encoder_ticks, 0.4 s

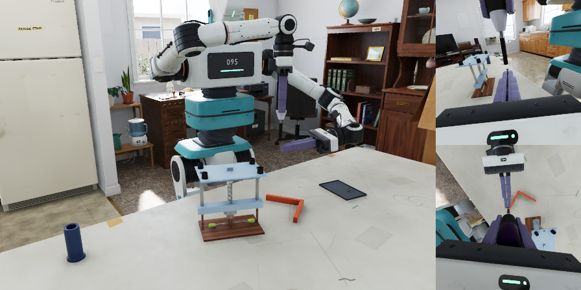R joints 108 6 -87 86 -72 96 23, 408 39 333, 0 0 -100, 85 -52 0, 37. L joints 47 42 -65 77 -34 76 -99, 411 58 189, -31 -94 -14, -95 31 2, 2. Torso joints 393. Base. Camera 1287 -646 542, -85 43 -29, 46 89 -2
3275,2115,1062,3026,1223,3140,2309,37,2586,2531,1307,2928,1663,2908,918,2,393,0,0,2048

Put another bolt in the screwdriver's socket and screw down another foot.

3276,2115,1063,3026,1224,3141,2309,27,2580,2531,1311,2933,1663,2904,905,0,393,0,0,2048
